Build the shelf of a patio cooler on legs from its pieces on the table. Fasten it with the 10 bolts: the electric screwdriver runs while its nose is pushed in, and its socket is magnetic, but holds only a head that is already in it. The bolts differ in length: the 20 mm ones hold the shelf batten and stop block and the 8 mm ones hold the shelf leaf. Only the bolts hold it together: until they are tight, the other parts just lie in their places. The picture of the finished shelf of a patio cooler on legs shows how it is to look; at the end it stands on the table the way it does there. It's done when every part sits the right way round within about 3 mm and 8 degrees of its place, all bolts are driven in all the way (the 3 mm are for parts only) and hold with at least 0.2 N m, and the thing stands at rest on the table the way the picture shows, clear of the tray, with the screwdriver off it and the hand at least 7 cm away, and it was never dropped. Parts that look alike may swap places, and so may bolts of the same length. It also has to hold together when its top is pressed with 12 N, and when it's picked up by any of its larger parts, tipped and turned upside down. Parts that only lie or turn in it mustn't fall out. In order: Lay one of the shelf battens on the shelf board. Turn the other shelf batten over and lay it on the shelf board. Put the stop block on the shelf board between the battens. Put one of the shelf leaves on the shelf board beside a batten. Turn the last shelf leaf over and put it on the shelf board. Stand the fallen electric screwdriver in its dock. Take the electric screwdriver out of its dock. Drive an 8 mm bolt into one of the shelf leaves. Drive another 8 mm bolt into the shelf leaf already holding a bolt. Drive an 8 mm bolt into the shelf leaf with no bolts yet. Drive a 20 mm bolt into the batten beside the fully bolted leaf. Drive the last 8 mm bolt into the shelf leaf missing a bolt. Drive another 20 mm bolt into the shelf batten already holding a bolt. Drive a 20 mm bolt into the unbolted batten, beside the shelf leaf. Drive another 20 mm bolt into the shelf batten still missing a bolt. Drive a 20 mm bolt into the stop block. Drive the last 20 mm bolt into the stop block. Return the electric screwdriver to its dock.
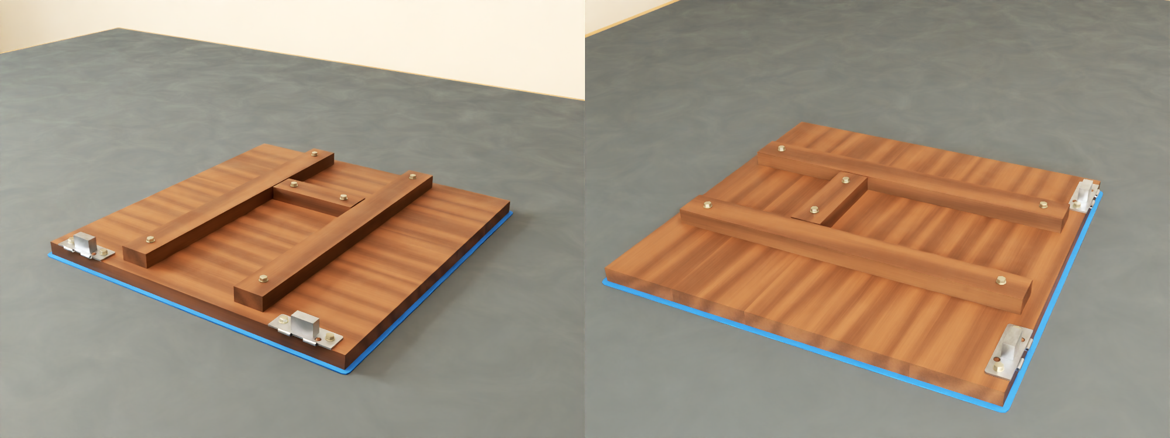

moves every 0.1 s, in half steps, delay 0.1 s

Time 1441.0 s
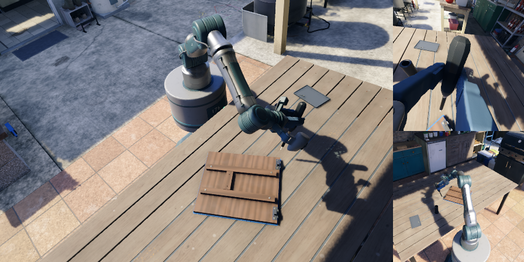C546 R567703439575553540544506410029e491631497

R417492435502516489500
R414494440502516489500
R413492443502516489500
R411492448501516489500
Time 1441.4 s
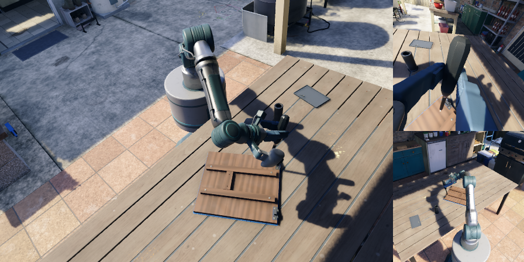C546 R549702425583546532533505406029e480635492

R409492451501516489500
R406492454501516489500
R403492457501516489500
R402494459499514490500
